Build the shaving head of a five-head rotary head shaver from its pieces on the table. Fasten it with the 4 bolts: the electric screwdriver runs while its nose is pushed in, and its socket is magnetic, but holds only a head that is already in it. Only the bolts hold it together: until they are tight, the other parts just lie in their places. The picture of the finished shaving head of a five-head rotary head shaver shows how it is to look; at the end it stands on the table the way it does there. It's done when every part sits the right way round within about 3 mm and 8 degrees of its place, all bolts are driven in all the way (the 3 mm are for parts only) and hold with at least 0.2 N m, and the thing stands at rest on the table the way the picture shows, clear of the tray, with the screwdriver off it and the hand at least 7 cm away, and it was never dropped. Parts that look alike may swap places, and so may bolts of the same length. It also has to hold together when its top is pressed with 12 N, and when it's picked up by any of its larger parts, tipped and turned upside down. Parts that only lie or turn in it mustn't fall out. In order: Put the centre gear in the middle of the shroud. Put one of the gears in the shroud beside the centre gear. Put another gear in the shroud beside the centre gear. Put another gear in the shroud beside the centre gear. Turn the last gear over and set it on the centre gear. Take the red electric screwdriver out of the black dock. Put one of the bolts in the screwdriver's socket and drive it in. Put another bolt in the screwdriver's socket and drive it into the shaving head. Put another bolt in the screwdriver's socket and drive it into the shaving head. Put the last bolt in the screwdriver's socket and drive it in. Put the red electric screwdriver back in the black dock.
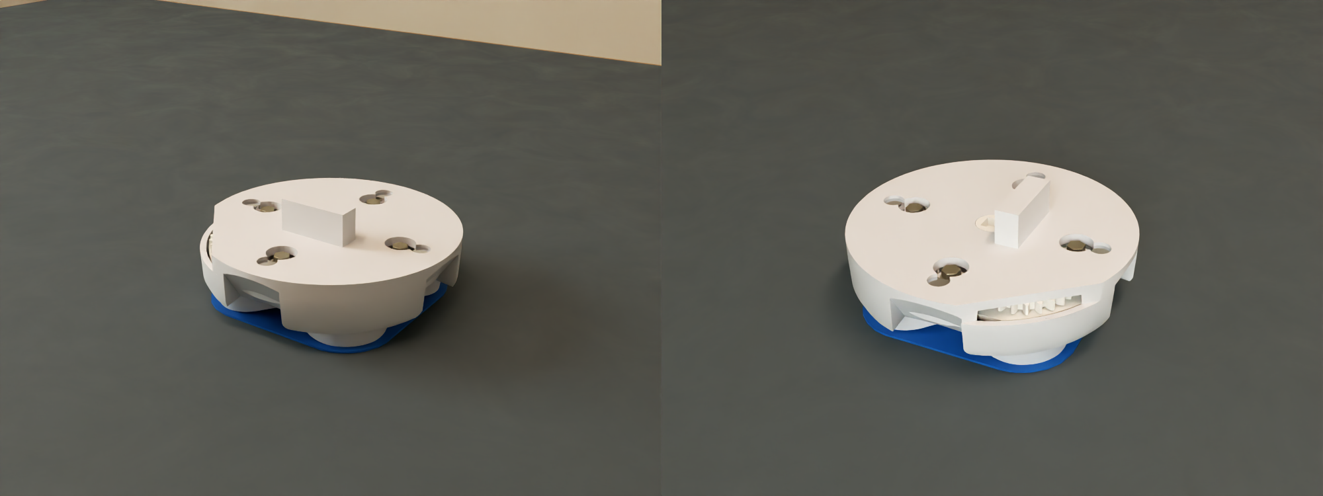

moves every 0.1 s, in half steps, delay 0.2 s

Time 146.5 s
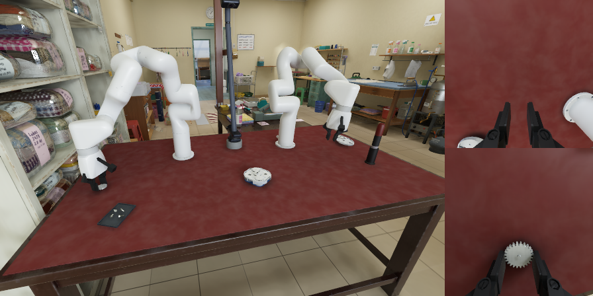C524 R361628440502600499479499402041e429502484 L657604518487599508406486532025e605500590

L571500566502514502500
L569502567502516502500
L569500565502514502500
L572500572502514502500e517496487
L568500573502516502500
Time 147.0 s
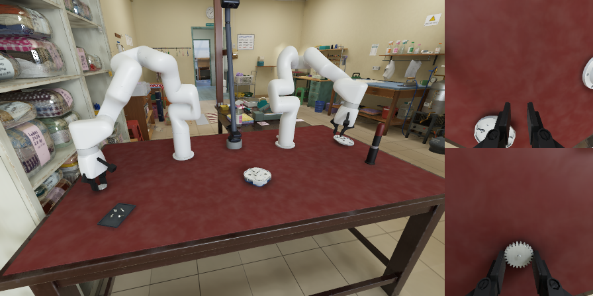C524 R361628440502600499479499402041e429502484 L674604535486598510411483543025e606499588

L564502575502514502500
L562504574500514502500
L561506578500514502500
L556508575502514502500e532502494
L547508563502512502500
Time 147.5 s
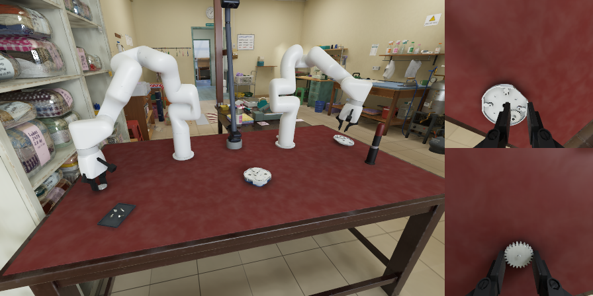C524 R361628440502600499479499402041e429502484 L691605556484598512419480555025e612498584

L536506549500510502500
L525502533
L513502517500502500500
L508500503
hold
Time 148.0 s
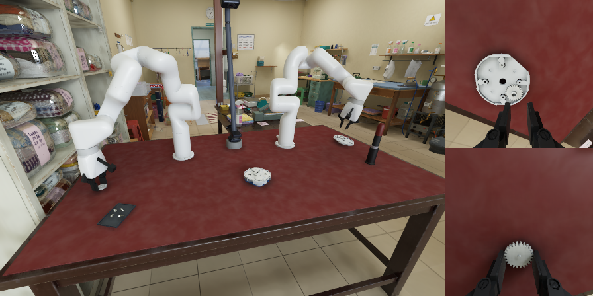C524 R361628440502600499479499402041e429502484 L700607568483598513424478561025e618500586

hold
L498500500
hold
L500500500
hold
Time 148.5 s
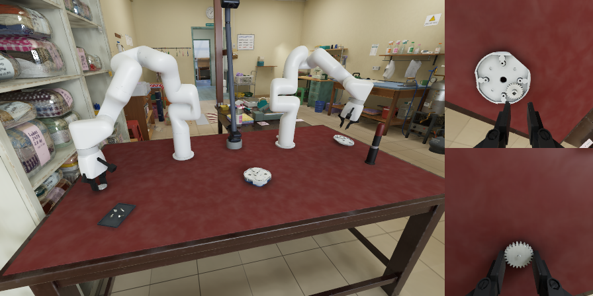C524 R361628440502600499479499402041e429502484 L700607568483598513424478561025e618500586

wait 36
R500498500
R500496500
R500490500
R502482500500502500500
R511468498500506500500
R521458496500508500500
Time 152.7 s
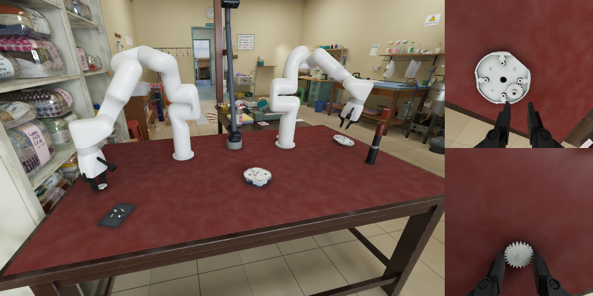C524 R361625440502600498479499402041e429501486 L700607568483598513424478561025e618500586

R538454491502516500500
R557454486502526498500
R575452479502532498500
R581454478502536500500
R589456478502536500500
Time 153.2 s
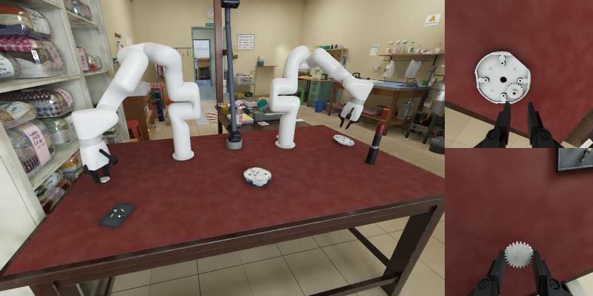C524 R373613437501600498460499408041e434494501 L700607568483598513424478561025e618500586

R591458480502538498500
R588464483500538498500
R590466486500538498500
R592466486502538498500
R592464486502538498500
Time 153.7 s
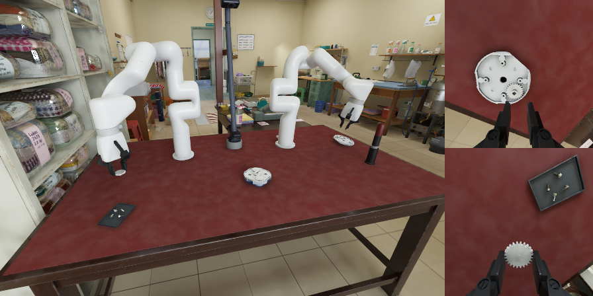C524 R396603432501600499433500426041e431492520 L700607568483598513424478561025e618500586

R596466487500538498500
R597472491500538500500
R594478495502536500500
R596478495502538498500
R596480497500538498500
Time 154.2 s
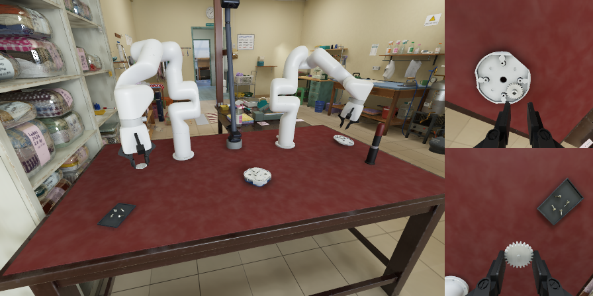C524 R424594430500600499410500457041e431492528 L700607568483598513424478561025e618500586

R600484500500538500500
R597488501502536500500
R600488500502538498500
R595492503500538498500
R600494508500536500500
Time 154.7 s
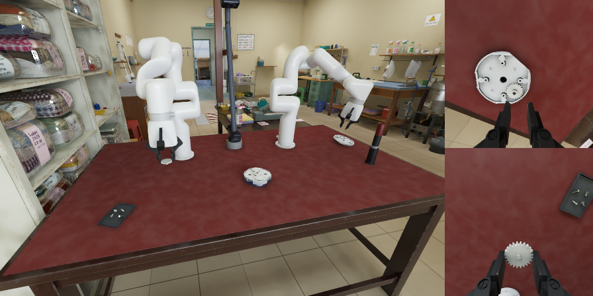C524 R449590429500600500401500489041e434492528 L700607568483598513424478561025e618500586

R602496510500536500500
R601502512500538500500
R599506512500538500500
R599506514500538498500 L500500500500502500500
R594510517500538498500
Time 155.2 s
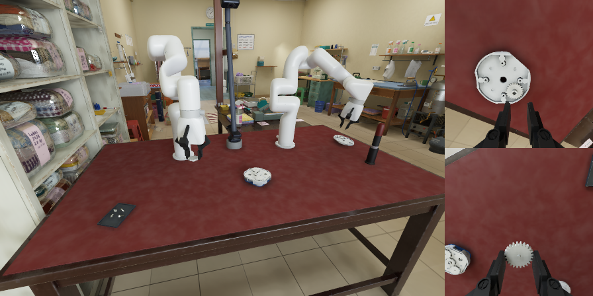C524 R479589433500600500404500528041e438491524 L700607568483598514424478561025e618500586

R598514522500538500500 L500500500500500500500
R595516523500538500500
R594518521500538500500
R591524523500536500500
R593528527500536500500
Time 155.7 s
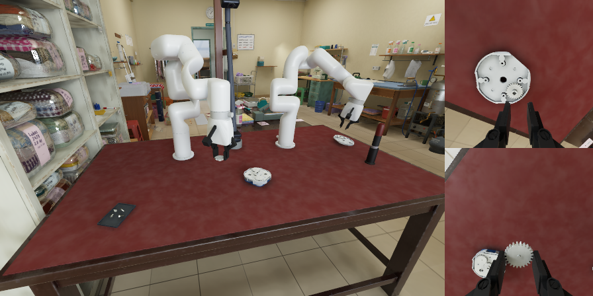C524 R502593438500600500418500558041e445491516 L700607568483598514424478561025e618500586

R589528526500538500500
R589530526500538500500
R590532528500538500500
R590534532500536500500
R586536530498536500500
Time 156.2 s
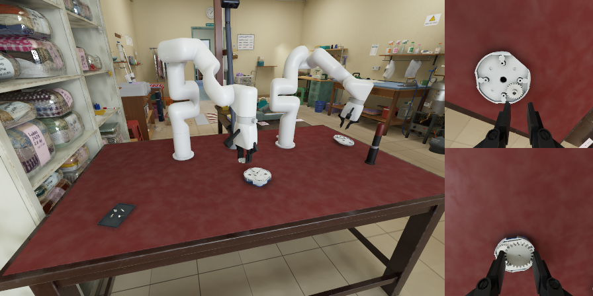C524 R530601446499600501447498585041e456494505 L700607568483598514424478561025e618500586

R578540530498534500500
R564544526500528498500
R545546518500520498500e541520485
R527542509498514500500
R513534506498506500500
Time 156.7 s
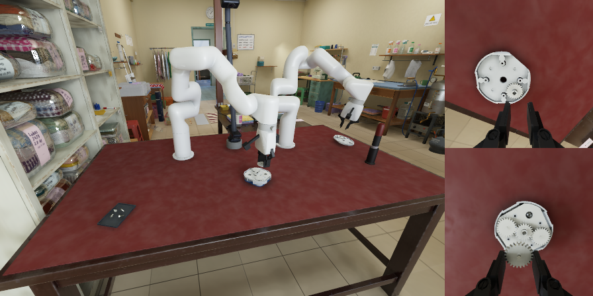C524 R548611453499600501471498596041e468501498 L700607568483598514424478561025e618500586

R502520498
R500512500
hold
hold
hold
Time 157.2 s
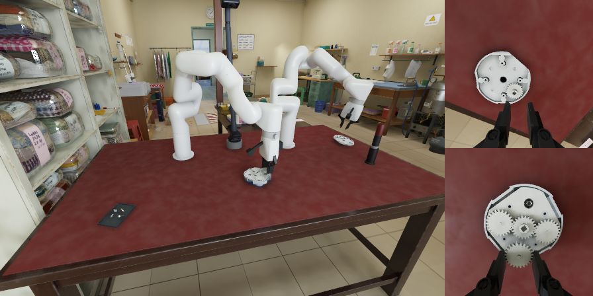C524 R551618454499600501475499597041e471503497 L700607568483598514424478561025e618500586

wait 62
R500502500
R500506500
R500508500
R500506500
hold
R500502500
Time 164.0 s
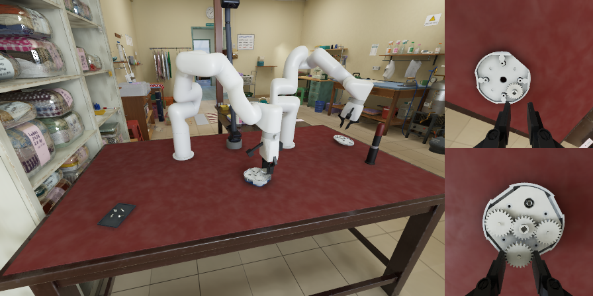C524 R551619454499600501475499597041e472503496 L700607568483598514424478561025e618500586

hold
hold
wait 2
R502500500
R502502500
R502504500
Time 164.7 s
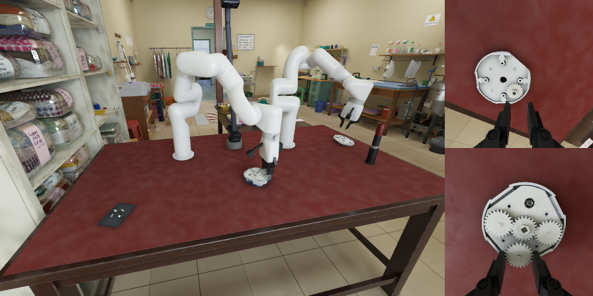C524 R551620454499600501476499597041e472503496 L700607568483598514424478561025e618500586

R500504500
R500502500
R498504500
hold
R498504500
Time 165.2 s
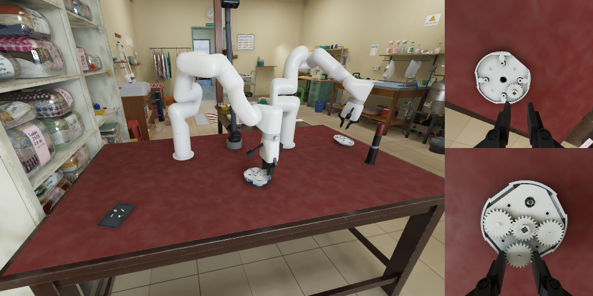C524 R551621454499600501475499597041e472503496 L700607568483598514424478561025e618500586

R500504498
hold
R502504500
hold
hold
R500500500
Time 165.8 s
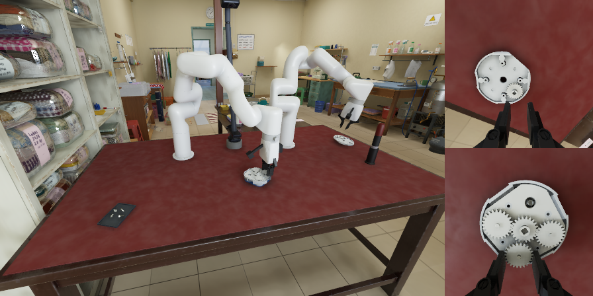C524 R551622455499600501476499597041e473504495 L700607568483598514424478561025e618500586

R500502500
R500504500
R500504500
R500504498
R500504498
R500504498
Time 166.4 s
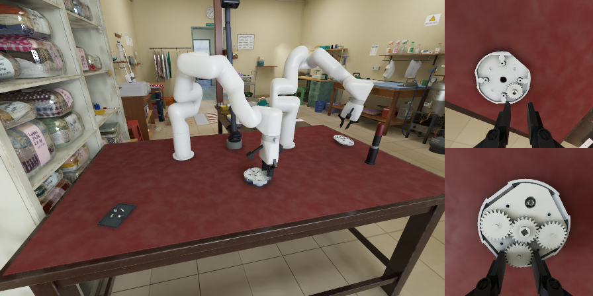C524 R551622455499600501475499597041e473504495 L700607568483598514424478561025e618500586

hold
hold
R500504500
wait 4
Re513500517
hold
hold
hold
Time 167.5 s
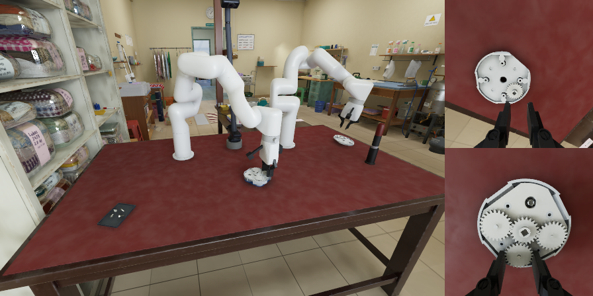C524 R551622455499600501476499597041e474504498 L700607568483598514424478561025e618500586

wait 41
R500504500500500500514
R500504500500500500506
hold
hold
hold
L500502500
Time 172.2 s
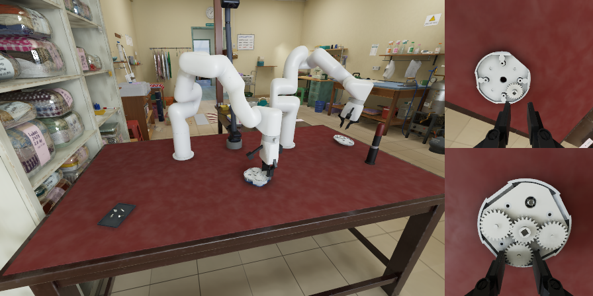C524 R551623455499600500476500597048e475504498 L700607568483598514424478561025e618500586

R500500500 L500504500
R500494500 L500514500
R500486500 L502526500
R500474498500496498500 L500540500500502500500
R501464496501492496500 L500548502
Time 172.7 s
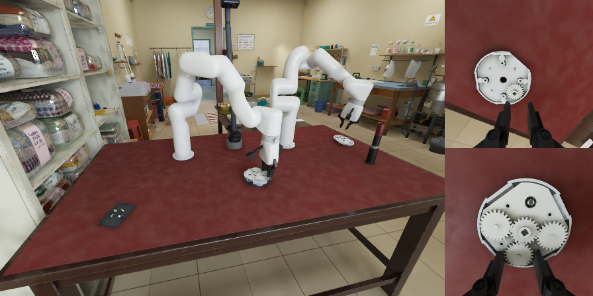C524 R551621455499600500476499597047e474503498 L700610568483598514424478561025e620501587

R502458490502480490500 L498546502500502498500
R502456486503464482478 L499536504500502498500
R502454478501450474500 L500526502
R501454472498438465500 L497516504
R500454467493432462500 L498508500
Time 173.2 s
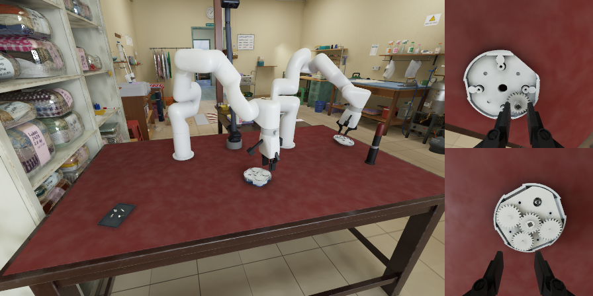C524 R551612452509600503456502590045e466499500 L700620569483598514425478563025e625504591

R498456465489430459500
R502452466483430456500 L500502500
R502454466479434458500 L502502500
R504452468475436457500
R502450466471438456500 L500500500500500500475
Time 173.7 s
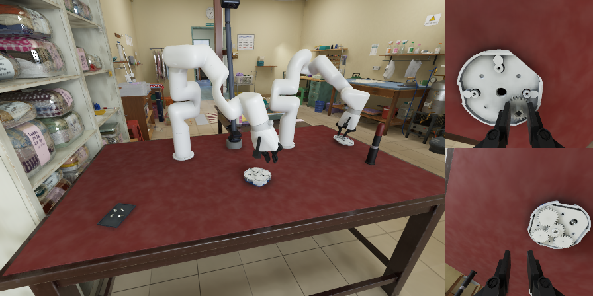C524 R552599443541591509417533545025e457496500 L700622569483598514425478563025e626505591

R500450465465442455500
R502450468462444452500
R500452467458446454500
R500454467456452453500
R499450469452454451500
